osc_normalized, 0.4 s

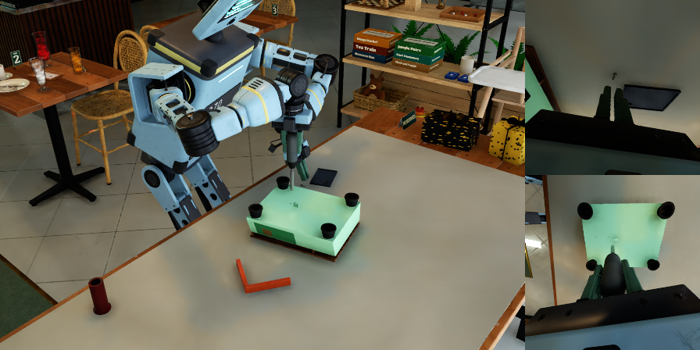R 468 -211 299, -1 0 -100, 98 17 -1, 32. L 403 50 44, 33 -2 -94, 6 100 0, 8. Base. Camera 1046 -1545 1060, -39 77 -51, 90 44 -4

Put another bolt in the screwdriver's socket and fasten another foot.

[0.000, 0.000, 0.000, 0.000, 0.000, 0.000, 1.00, 0.002, -0.005, -0.028, 0.001, -0.008, -0.007, 0.84, 0.000, 0.000, 0.000]
